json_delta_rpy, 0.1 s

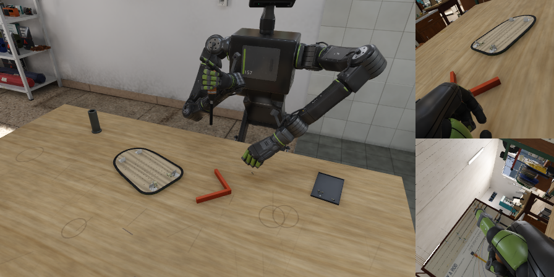R 451 -82 382, 87 38 33, 35 -93 15, 0, tips 66 95 80, 21 32 67, 6 29 60, -11 27 59, -29 44 73. L 449 81 55, -15 -24 -96, -70 71 -7, 3, tips 17 -34 106, 18 -60 108, 7 -44 74, -10 -40 66, -21 -39 59. Base. Camera 1330 256 728, -78 -32 -54, -38 93 0

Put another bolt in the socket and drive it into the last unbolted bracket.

{"right": {"position": {"x": 2.6, "y": -4.0, "z": -1.8}, "rotation": {"roll": 0.0, "pitch": 0.4, "yaw": -0.7}}, "left": {"position": {"x": 0.7, "y": 2.5, "z": -3.5}, "rotation": {"roll": 1.2, "pitch": -0.1, "yaw": 1.3}, "grip": 0.02}}
